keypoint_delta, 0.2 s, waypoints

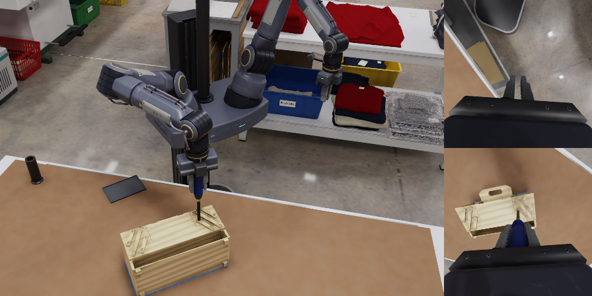R -56 885 943, 0 100 0, 95 0 32, 30. L 418 874 1445, -1 100 0, 67 1 74, 11. Base. Camera 1186, 1 62 79, 100 -2 0

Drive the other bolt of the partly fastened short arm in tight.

R500500497527499511472500492 L500500500 B500500500
